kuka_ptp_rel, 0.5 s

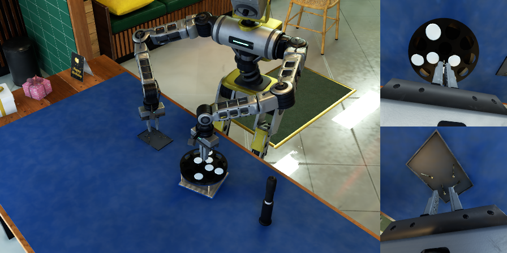R joints 67 56 -94 101 -108 70 -6, 409 -269 40, 0 0 -100, 82 -58 0, 26. L joints 86 19 -101 73 -90 77 40, 516 82 128, 0 0 -100, -26 -97 0, 6. Torso joints 433. Base. Camera 1542 733 1280, -63 -44 -64, -57 82 -1

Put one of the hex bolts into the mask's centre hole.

L: PTP_REL {A1 -0.39, A2 -0.05, A3 -0.11, A4 -0.62, A5 -0.14, A6 -0.33, A7 -0.50}
L: GRIP(0.0)
